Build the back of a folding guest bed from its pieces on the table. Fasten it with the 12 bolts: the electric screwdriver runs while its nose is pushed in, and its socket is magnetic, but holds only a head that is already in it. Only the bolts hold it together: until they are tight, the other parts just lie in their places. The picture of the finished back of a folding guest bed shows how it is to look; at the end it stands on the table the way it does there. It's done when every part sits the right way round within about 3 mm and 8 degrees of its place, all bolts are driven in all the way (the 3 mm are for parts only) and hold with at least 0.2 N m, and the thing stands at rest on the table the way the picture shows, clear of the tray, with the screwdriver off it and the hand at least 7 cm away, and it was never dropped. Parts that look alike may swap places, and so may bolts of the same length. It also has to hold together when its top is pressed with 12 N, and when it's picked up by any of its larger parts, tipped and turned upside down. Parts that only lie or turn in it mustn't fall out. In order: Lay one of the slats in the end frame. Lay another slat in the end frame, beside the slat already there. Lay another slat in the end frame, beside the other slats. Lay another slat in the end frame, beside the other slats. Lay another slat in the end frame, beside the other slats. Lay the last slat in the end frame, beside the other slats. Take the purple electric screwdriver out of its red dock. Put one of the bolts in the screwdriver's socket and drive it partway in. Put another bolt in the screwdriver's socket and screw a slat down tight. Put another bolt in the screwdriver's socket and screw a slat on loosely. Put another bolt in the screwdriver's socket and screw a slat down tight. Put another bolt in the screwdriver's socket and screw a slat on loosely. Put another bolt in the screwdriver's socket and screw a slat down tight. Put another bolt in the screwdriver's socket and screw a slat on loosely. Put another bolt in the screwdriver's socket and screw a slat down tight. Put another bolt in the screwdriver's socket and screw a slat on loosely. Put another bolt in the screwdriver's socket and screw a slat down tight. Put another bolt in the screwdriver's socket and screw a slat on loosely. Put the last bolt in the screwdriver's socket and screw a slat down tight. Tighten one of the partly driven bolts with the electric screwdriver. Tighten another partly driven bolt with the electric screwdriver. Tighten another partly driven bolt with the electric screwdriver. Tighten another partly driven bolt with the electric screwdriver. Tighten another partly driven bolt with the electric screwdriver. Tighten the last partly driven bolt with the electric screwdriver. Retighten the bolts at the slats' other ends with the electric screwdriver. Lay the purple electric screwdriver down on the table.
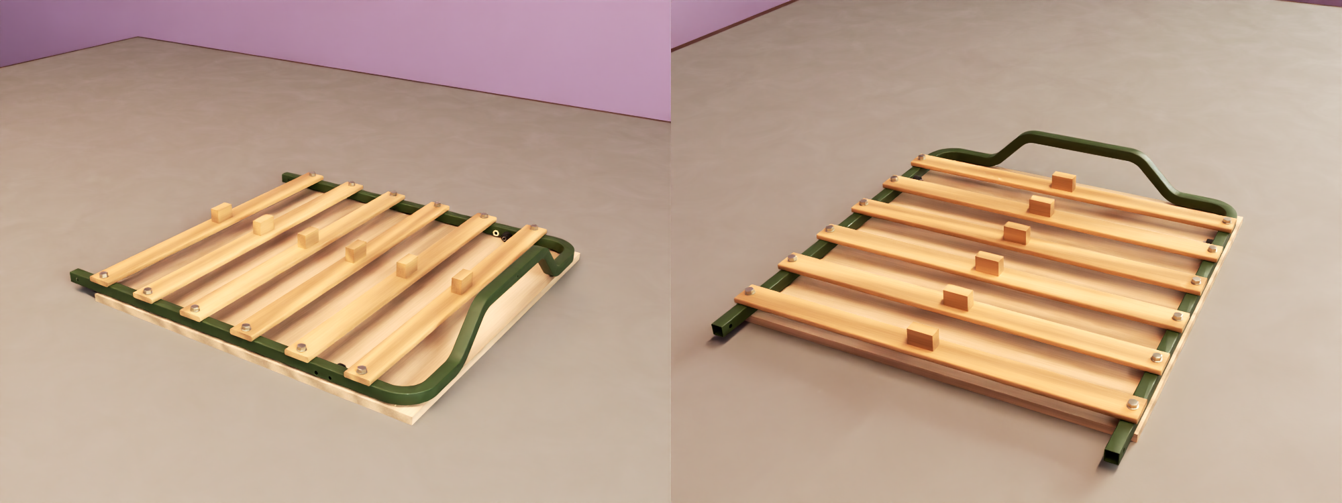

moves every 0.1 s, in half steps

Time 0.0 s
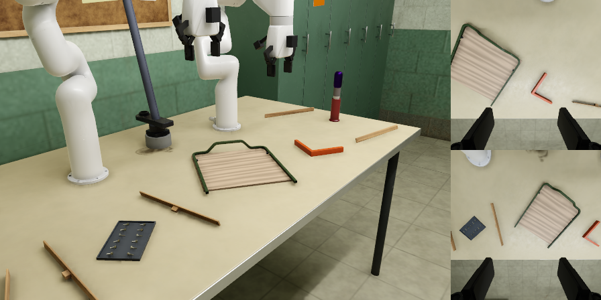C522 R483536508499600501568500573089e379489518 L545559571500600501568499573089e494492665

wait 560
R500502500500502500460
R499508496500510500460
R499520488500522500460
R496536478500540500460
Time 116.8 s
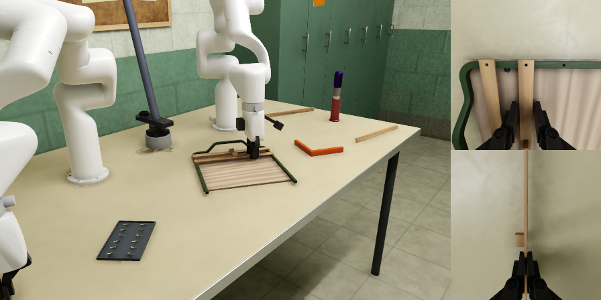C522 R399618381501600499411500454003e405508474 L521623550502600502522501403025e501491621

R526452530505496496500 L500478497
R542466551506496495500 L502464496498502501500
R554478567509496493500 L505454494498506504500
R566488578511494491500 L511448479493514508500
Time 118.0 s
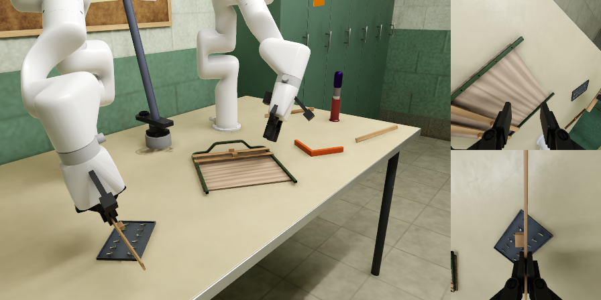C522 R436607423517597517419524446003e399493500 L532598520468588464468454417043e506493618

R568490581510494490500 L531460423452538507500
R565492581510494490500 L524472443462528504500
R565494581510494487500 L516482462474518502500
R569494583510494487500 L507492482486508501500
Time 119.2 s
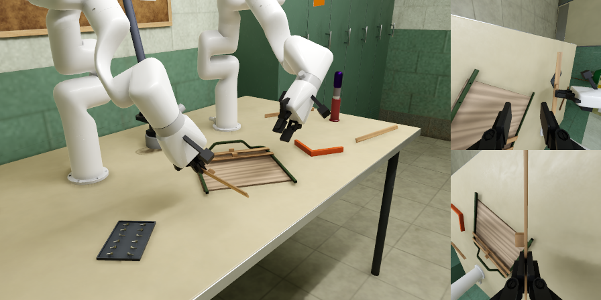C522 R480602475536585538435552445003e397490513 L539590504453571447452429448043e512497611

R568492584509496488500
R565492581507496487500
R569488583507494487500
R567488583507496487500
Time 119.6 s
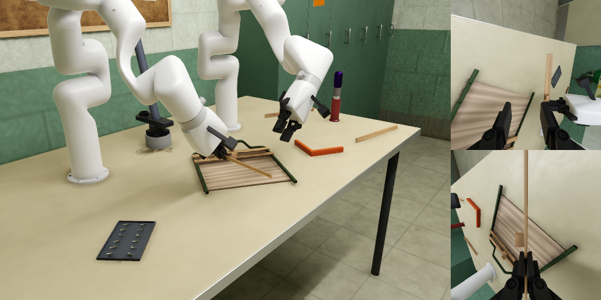C522 R495599492542579544442561446003e400490514 L539590504453571447452429448043e512497611

R567488583507496487500
R559490576507496487500
R553490565507496489500
R539494551505498494500
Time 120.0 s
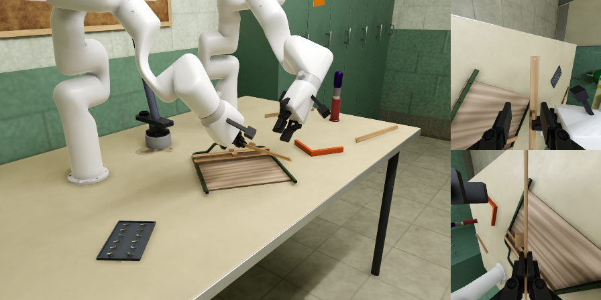C522 R510597510547572550450569448003e405491514 L539590504453571447452429448043e512497611

R527494535502500493500
R513498513
hold
R502498499500500500500
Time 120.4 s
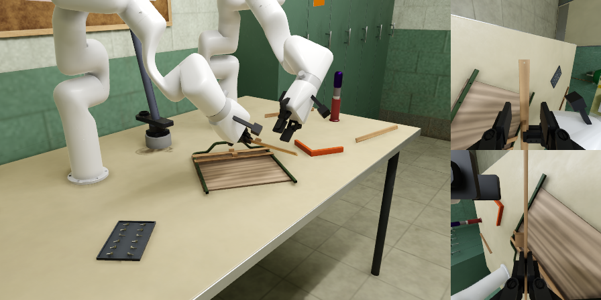C522 R513596515549570551452571448003e407492515 L539590504453571447452429448044e512497611

hold
hold
hold
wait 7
L496504498
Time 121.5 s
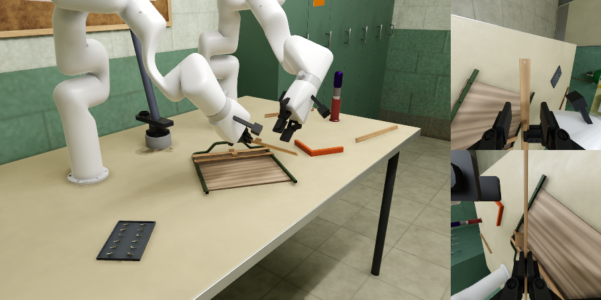C522 R514596515549571551452571448003e407492515 L539590504453571447452429448043e512497611

L494510495
L487520490e495508484
L485526484
L484526482
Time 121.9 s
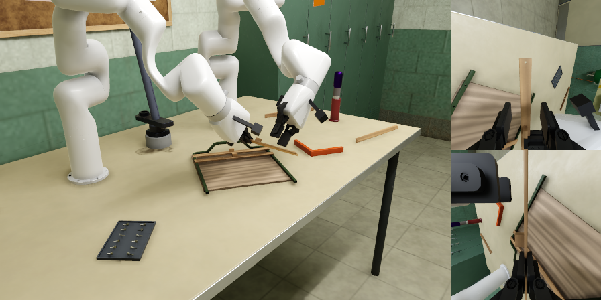C522 R514596515549571551452571448003e407492515 L536593502453571447452429448043e511498608

L486524485
L486516488
L491510492
L499504496
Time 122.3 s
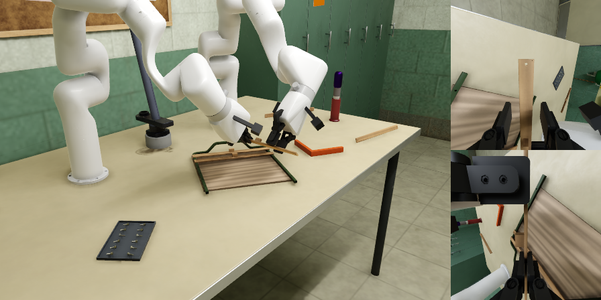C522 R514596515549571551452571448003e407492515 L534597499453571447452429448043e511500605

hold
hold
L500500500500500500460
L500500500500500500460
L500500500500500500460
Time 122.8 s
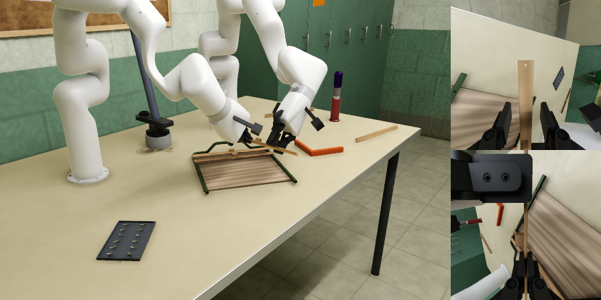C522 R514596515549571551452571448003e407492515 L534597499453571447452429448042e511500605

L501500502500500500460
L501500502500500500466
hold
L500500500
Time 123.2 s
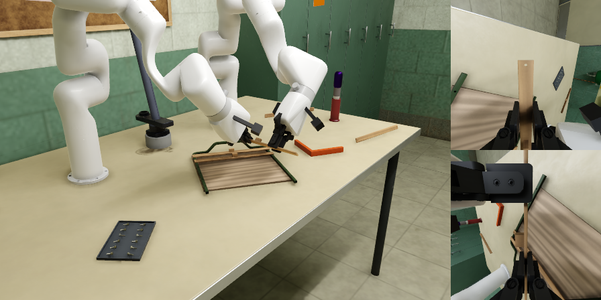C522 R514596515549571551452571448003e407492515 L534597499453571447452429448018e511500605

hold
hold
hold
hold
hold
R500500500
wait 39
R500500500500500500520
hold
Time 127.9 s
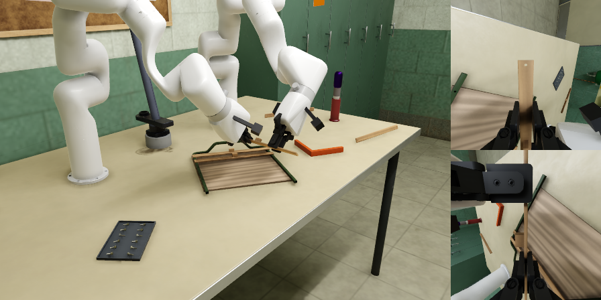C522 R514596515549571551452571448003e407492515 L534597499453571447452429448017e511500605

hold
hold
hold
hold
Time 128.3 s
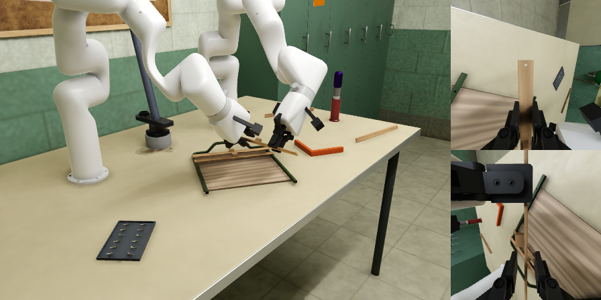C522 R514596515549571551452571448026e407492515 L534597499453571447452429448017e511500605

hold
R499498498
R495494494
R489484486
R478476479
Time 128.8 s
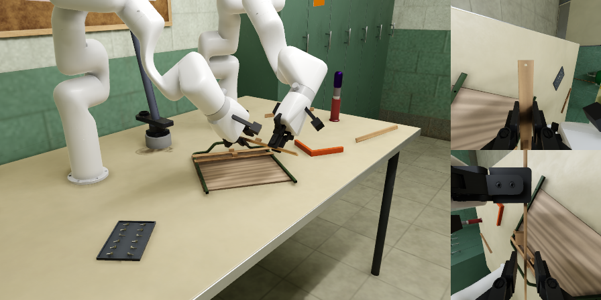C522 R513595514549571551452571448026e405491515 L534597499453571447452429448017e511500605

R461476472500500503500
R443484466498504507508
R425494459497506510500 L498502504503498500500
R408504460497506512500 L497504512507494499500
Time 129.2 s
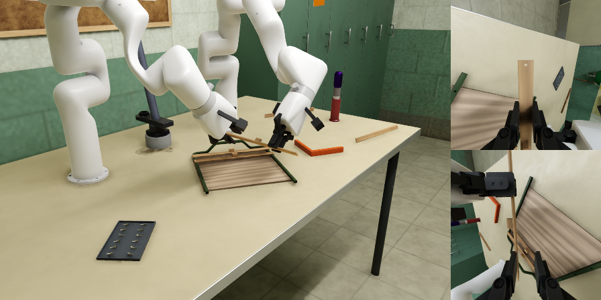C522 R503591508548573549449569449027e395489518 L534597499453571447452429448017e511500605

R401510458497508515500 L492510529522484498500
R398510460495508516500 L488516547534474499500
R397514458495510516500 L481524563546462494500
R399516462495510516500e442504523 L478530576554454491500
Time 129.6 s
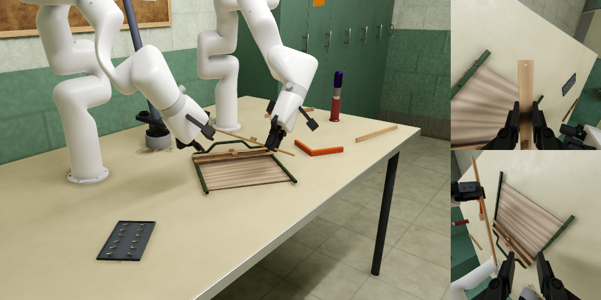C522 R480593498543579543438561451034e382488524 L531601509463582457463444426017e507496610

R399516462495510516500 L474530584556446487500
R403514459495510516500 L478532586553444484500
R398518457495510516500 L477530584551442481500
R395518460494510515500 L477532581547444479500
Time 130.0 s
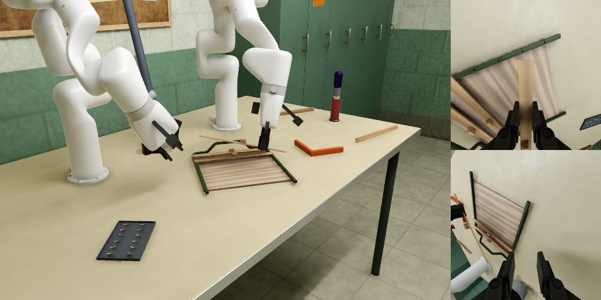C522 R461596491538584538429553454034e372490531 L527606524483596478490476403017e501492619

R399518462494510515500 L482534568535454480500
R398516457494510515500 L486542554527464482500
R400514459494510515500 L491544535516478488500
R401512460494510515500 L494544515508490494500
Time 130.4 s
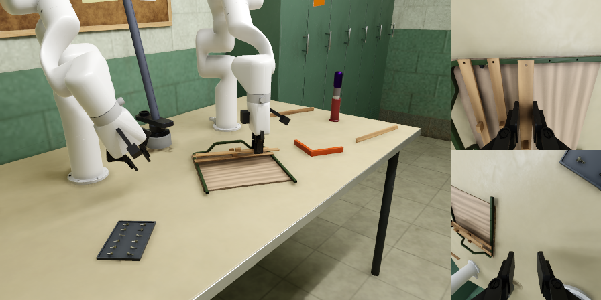C522 R439600483532589532421544458034e367493540 L524614537500600498519498402017e499492619

R400514459492512516500 L498536504
R400514459492512516500 L498526501
R400514459494512515500 L500512500
R398514460494510515500
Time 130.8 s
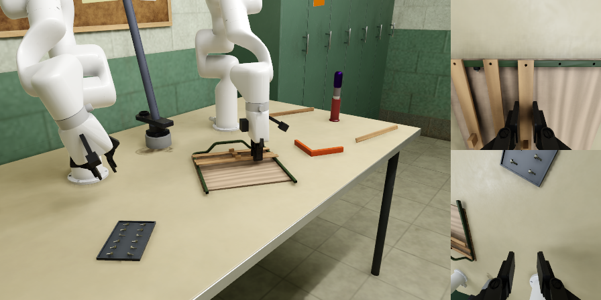C522 R415603474525594524413533464034e368495546 L523621538502600500522500402017e498494615

R397514461491510515500
R395512460491512515500
R395512460491512515500
R396514457491512515500
